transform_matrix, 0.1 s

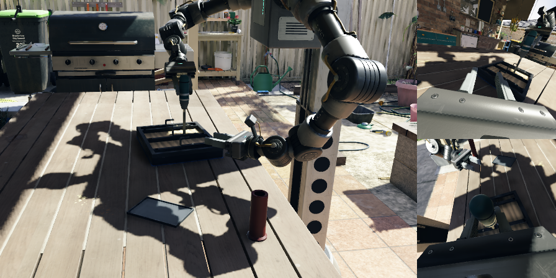R 395 37 211, -15 76 -63, 98 20 0, 36. L 311 322 132, 81 -58 -2, -58 -81 0, 40. Base. Camera 407 1458 543, -7 -94 -34, -100 7 2
right matrix: -0.127 0.980 -0.152 0.395 0.622 0.198 0.758 0.037 0.773 0.002 -0.635 0.211; gripper: 0.036
left matrix: 0.019 -0.582 0.813 0.311 -0.008 -0.813 -0.582 0.322 1.000 0.005 -0.020 0.132; gripper: 0.040
base: 0.000 0.000 0.000

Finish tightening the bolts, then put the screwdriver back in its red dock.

right matrix: -0.122 0.982 -0.145 0.395 0.623 0.189 0.759 0.037 0.773 0.002 -0.635 0.216; gripper: 0.026
left matrix: 0.019 -0.582 0.813 0.312 -0.008 -0.813 -0.582 0.323 1.000 0.005 -0.020 0.131
